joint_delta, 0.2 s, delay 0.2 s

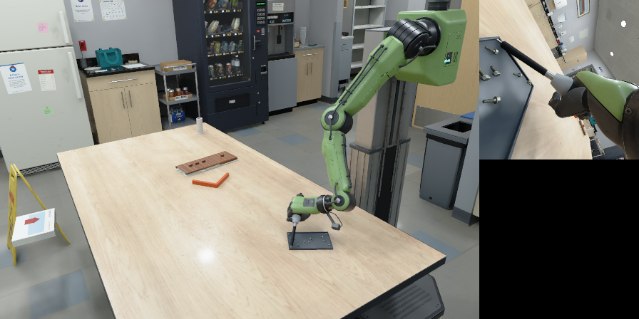R joints -27 33 60 -93 115, -59 -528 32, -64 2 -77, -49 -78 38, 0, tips 35 63 103, 20 37 69, 5 36 69, -9 32 63. Torso joints 865. Base. Camera 857 -1269 778, -80 46 -40, 51 86 -4

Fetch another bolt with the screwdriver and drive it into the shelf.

R498502506494498500t499502499i501507488m500510488r499511491 B500500500
